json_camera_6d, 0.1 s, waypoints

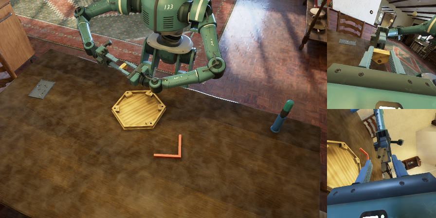R -243 -233 1326, 78 49 -39, -10 -52 -85, 50. L -200 -215 1292, -79 -49 38, 61 -70 37, 39. Base. Camera 1111, 0 -64 -77
{"right": {"position": [-0.243, -0.233, 1.326], "rotation": [0.618, -0.698, 0.362, -0.097, -0.525, -0.846], "gripper": 0.050}, "left": {"position": [-0.200, -0.215, 1.292], "rotation": [-0.079, -0.525, -0.847, 0.614, -0.695, 0.374], "gripper": 0.039}, "base": [0.000, 0.000, 0.000]}

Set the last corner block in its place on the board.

{"right": {"position": [-0.257, -0.241, 1.331], "rotation": [0.612, -0.699, 0.369, -0.090, -0.525, -0.847], "gripper": 0.050}, "left": {"position": [-0.200, -0.214, 1.293], "rotation": [-0.087, -0.526, -0.846, 0.612, -0.698, 0.371], "gripper": 0.001}, "base": [0.000, 0.000, 0.000]}
